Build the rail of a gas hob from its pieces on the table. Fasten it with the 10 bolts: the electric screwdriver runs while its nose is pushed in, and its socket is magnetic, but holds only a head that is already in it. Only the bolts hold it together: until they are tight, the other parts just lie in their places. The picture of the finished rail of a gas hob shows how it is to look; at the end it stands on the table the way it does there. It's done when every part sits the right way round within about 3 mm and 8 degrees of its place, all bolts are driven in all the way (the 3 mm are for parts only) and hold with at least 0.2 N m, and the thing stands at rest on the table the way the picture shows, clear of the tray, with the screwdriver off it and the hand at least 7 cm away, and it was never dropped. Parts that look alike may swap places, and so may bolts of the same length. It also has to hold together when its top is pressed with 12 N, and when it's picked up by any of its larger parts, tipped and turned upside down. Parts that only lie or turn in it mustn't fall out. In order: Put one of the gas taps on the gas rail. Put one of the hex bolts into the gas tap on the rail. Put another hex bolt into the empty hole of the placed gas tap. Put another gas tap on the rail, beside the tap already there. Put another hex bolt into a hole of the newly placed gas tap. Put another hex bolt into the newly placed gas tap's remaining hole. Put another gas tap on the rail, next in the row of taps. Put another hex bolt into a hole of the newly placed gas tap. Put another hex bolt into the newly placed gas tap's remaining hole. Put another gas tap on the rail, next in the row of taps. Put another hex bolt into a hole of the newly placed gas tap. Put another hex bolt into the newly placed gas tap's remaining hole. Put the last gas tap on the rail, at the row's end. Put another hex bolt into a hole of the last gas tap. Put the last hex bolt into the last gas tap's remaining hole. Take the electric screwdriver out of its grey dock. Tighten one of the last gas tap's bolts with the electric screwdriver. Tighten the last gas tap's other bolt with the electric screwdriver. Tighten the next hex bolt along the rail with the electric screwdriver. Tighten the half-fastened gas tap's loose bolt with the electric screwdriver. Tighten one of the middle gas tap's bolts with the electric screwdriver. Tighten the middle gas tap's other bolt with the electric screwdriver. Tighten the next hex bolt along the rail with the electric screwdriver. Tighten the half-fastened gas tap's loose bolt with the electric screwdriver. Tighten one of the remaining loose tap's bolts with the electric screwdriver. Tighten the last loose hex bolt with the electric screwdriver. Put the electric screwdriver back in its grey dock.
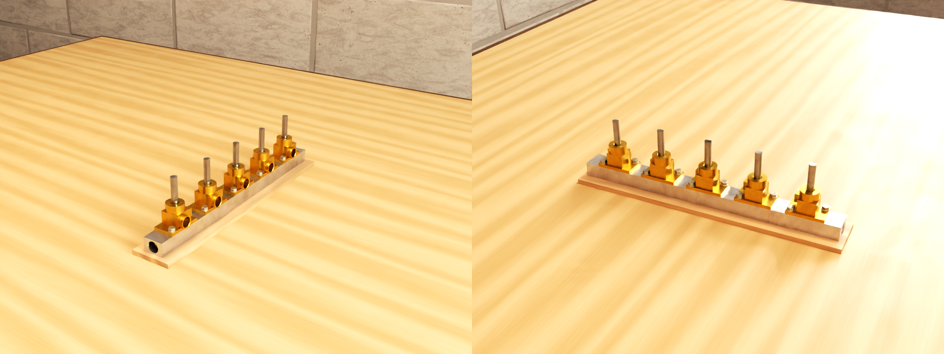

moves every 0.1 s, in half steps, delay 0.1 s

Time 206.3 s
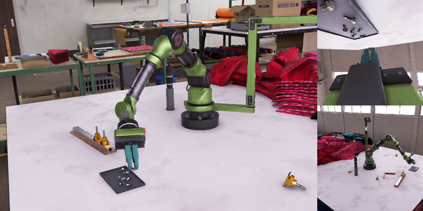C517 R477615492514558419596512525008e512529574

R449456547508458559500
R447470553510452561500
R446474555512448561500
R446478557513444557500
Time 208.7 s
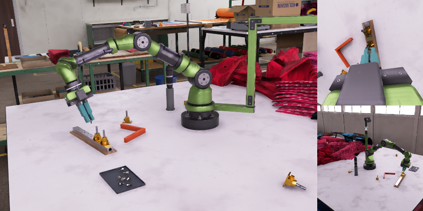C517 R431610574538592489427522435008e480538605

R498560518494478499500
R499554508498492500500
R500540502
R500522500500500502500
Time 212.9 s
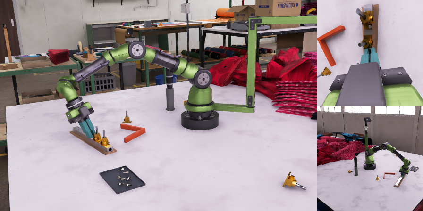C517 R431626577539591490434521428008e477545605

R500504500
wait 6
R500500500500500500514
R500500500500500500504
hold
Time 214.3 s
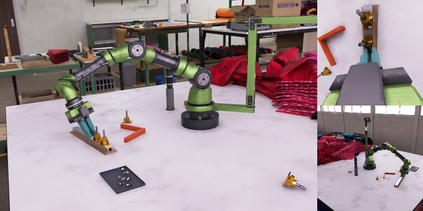C517 R430624576539592490434521428012e477544605

R496472502
R496476504
R498484504
hold
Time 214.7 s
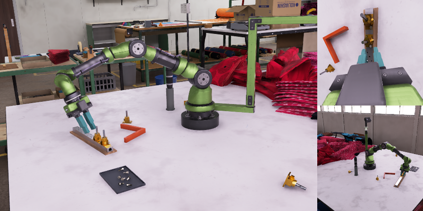C517 R430619577539592490434521428022e477543605

R500500500
hold
hold
hold
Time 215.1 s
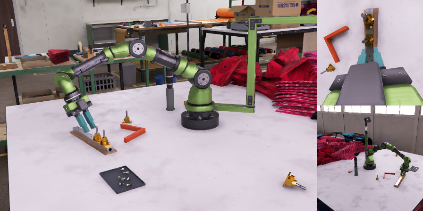C517 R429619577539591490434521428022e477543605

hold
hold
hold
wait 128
R500494500
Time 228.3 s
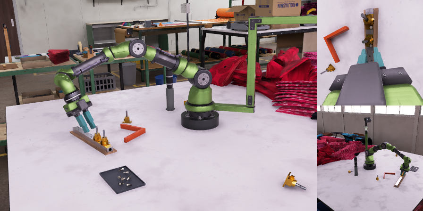C517 R430619577539591490434521428022e477543605

R500482500
R503470490501496506500
R506460475504488517500
R515460453507478531500
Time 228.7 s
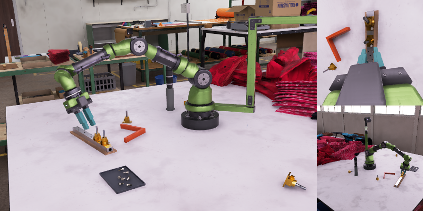C517 R430613574535594493436518426022e481539604

R520466436510470545500
R526472420511464553500
R528476414513462557500
R532484415513460557500
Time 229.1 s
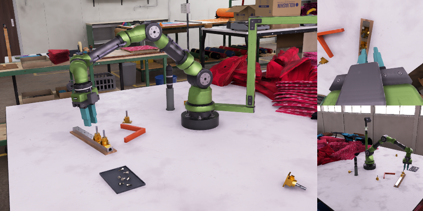C517 R435607558498600505452504412022e497524596

R534494417510460559500
R538504419508462559500
R546512420508462559500
R550522422507464557500
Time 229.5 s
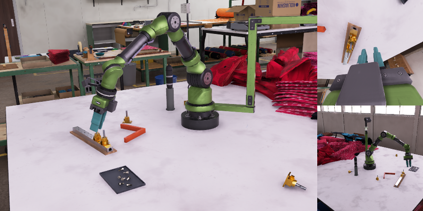C517 R444607541455589505480496402022e515517588

R551528425505466555500
R551536429503468555500
R553540431503468553500
R554540437501472548500
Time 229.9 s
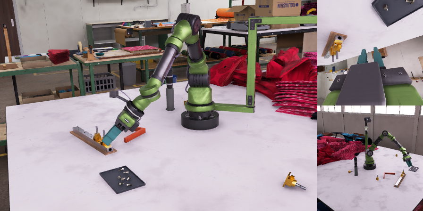C517 R455615526424565493507497400022e534523573

R550536444500476544500
R540534458497480534500
R527532472498486522500
R513530485499494512500
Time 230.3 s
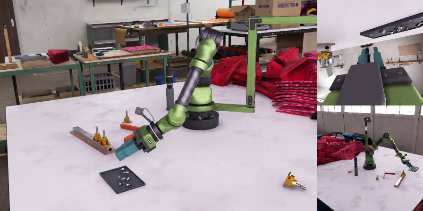C517 R464623517413545480522500402022e549536561

R505526492
R502518498
R500508500
hold
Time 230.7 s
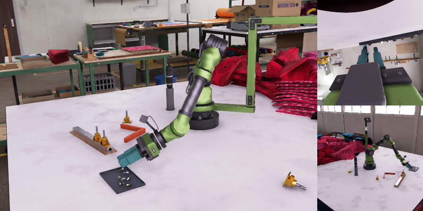C517 R464626516412543480522500403022e550540558

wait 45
R500500500500500500491
hold
hold
hold
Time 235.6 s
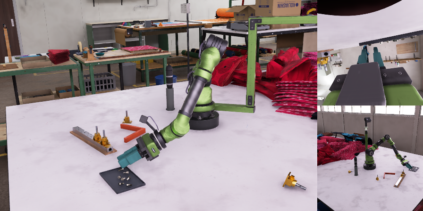C517 R464626516412543480522500403013e550540558

R500500500500498502500
R498504498500492502500
R498510496500488500500e509510495
R500514496500488500500
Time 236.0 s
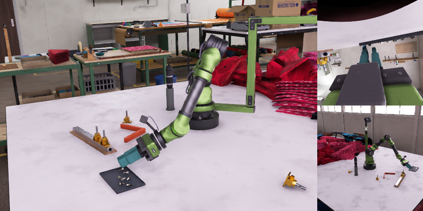C517 R464627515412542477526500403013e551541558

R502514498500492500500
R500510500
R500508500
R500506500
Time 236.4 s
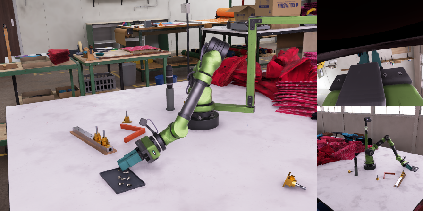C517 R464629515414542472530500405013e551542557

hold
R500506500500500498487
hold
hold
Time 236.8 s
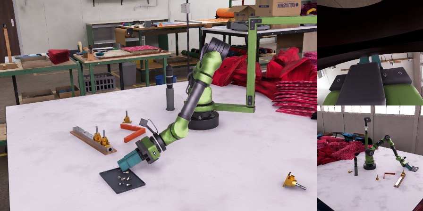C517 R465630515414542472530500405013e551542557

hold
hold
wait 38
R500492500
R500482500
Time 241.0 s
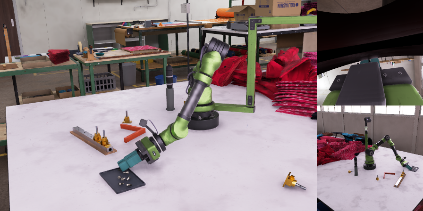C517 R464630515414543473530500405008e551542557

R498460502
R496440502496502498500
R491428511483512490500
R482426522464526478500
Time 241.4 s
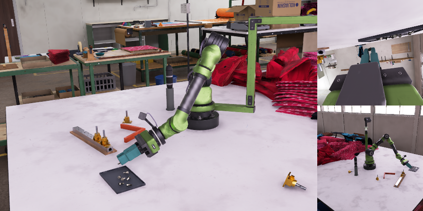C517 R464620515414543473529497404008e550533563

R475440532451536469500
R472458538445542467500
R474472540443546466500
R476478542441548466500
